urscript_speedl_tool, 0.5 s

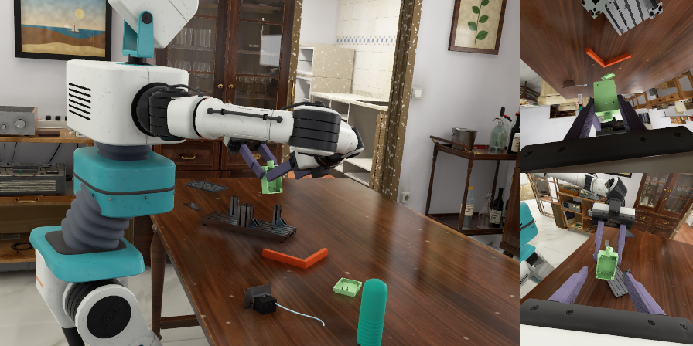R 89 310 1421, -49 50 71, 82 0 57, 83. L 49 317 1477, 49 50 -71, 82 0 57, 50. Base. Camera 1292, 2 21 98, 100 -7 0

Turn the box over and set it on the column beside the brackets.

speedl(in_tool([0.000, 0.000, 0.004, 0.00, 0.00, 0.00]), a=5) # right
rq_move(107) # right
speedl(in_tool([-0.001, 0.000, 0.000, 0.00, 0.00, 0.00]), a=5) # left
rq_move(176) # left
set_base([0.000, 0.000, 0.000])
